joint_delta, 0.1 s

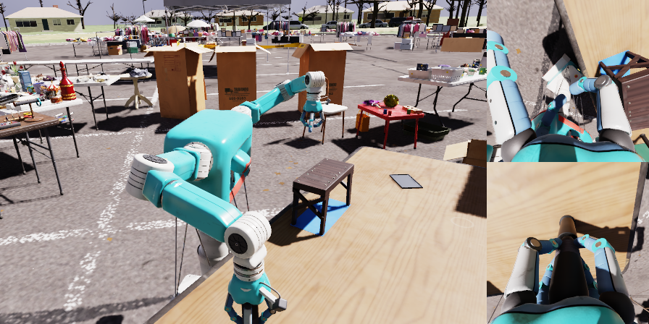R joints 87 110 -98 78 -70 79 -27, 345 -692 144, 1 -1 -100, -99 -17 0, 27, tips 0 -20 122, 21 0 123, 0 20 122, -20 0 122. L joints 91 81 -53 114 -66 107 59, 385 307 279, 0 -1 -100, 100 0 0, 11, tips 0 12 111, 97 0 108, 0 -12 111, -96 0 109. Torso joints 338. Base. Camera 485 -1206 722, -25 89 -38, 96 26 -2

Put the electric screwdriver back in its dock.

R500500499500500500499505t500497500i503500500m500503500r497500500 Lt500501500i501500500m500500500r500500500 B500500500
